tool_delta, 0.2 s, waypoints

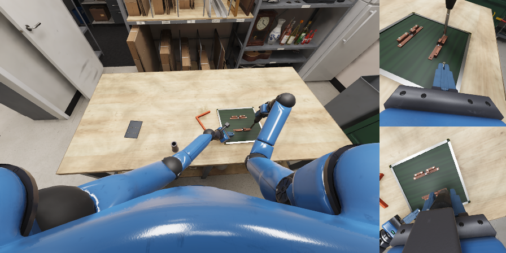R 449 650 478, 4 94 34, 99 0 -11, 37. L 293 789 410, 80 53 29, 33 0 -94, 2. Base. Camera 829, 0 86 52, 100 0 0

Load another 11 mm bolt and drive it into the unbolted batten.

R501498500500500500490 L500500500500500500499 B500500500
